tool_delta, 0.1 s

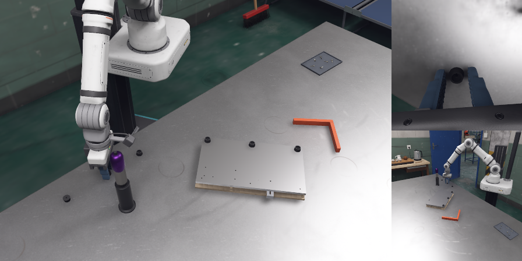R -260 877 708, 1 100 0, -5 0 -100, 29. Base. Camera 1651, 0 71 71, 100 0 0

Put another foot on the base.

R500500500500500500495 B500500500
